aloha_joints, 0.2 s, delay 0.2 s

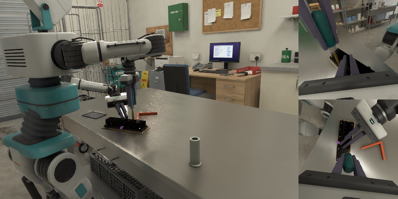R joints 94 39 -102 107 -90 80 -32, 432 -157 142, 0 0 -100, 98 18 0, 30. L joints 56 10 -79 57 -55 68 -96, 397 -122 67, -45 -77 -46, -86 51 0, 12. Torso joints 375. Base. Camera -490 -983 472, 77 59 -25, 59 -80 -6
[0.971, 0.178, -1.372, 1.000, -0.962, 1.194, -1.667, 0.09, 1.640, 0.686, -1.780, 1.875, -1.572, 1.401, -0.565, 0.24, 0.375, 0.000, 0.000, 0.000]

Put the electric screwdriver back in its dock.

[0.972, 0.177, -1.377, 0.995, -0.970, 1.192, -1.662, 0.09, 1.643, 0.694, -1.775, 1.881, -1.565, 1.402, -0.567, 0.00, 0.374, 0.000, 0.000, 0.000]
